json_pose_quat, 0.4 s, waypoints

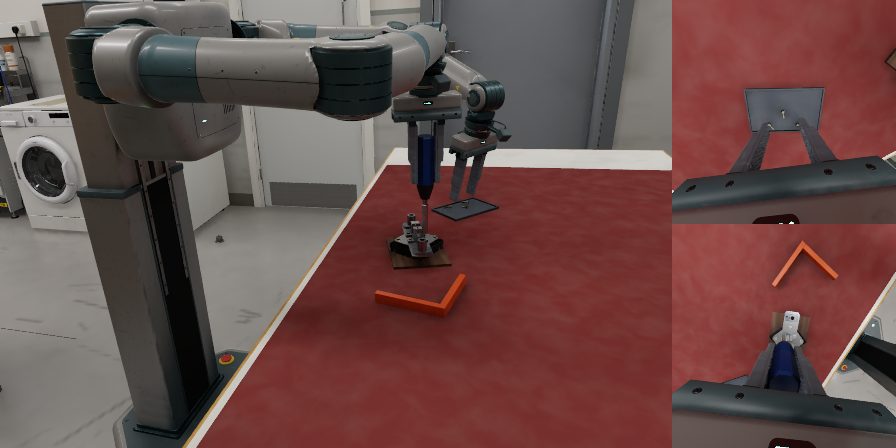R 560 37 179, 0 1 -100, -96 -29 0, 34. L 624 338 44, -17 13 -98, -60 -80 0, 56. Base. Camera 672 -957 488, -28 88 -38, 96 27 -6
{"right": {"position": [0.560, 0.037, 0.179], "rotation": [0.003, -0.803, 0.596, 0.001], "gripper": 0.034}, "left": {"position": [0.624, 0.338, 0.044], "rotation": [0.033, -0.943, 0.315, 0.100], "gripper": 0.056}, "base": [0.000, 0.000, 0.000]}

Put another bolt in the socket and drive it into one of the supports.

{"right": {"position": [0.563, 0.039, 0.178], "rotation": [0.003, -0.806, 0.592, 0.001], "gripper": 0.024}, "left": {"position": [0.624, 0.338, 0.045], "rotation": [0.030, -0.943, 0.316, 0.099]}, "base": [0.000, 0.000, -0.001]}
